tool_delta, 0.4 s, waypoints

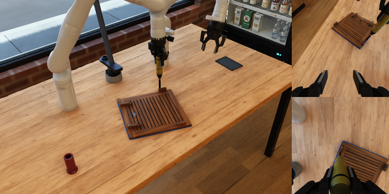R 39 797 1354, 2 100 0, 61 -2 -79, 33. L 313 780 1436, -27 86 -44, -84 0 54, 60. Camera 1770, -2 61 80, 100 4 0

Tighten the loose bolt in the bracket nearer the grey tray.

R498499504501500500490 L499500500
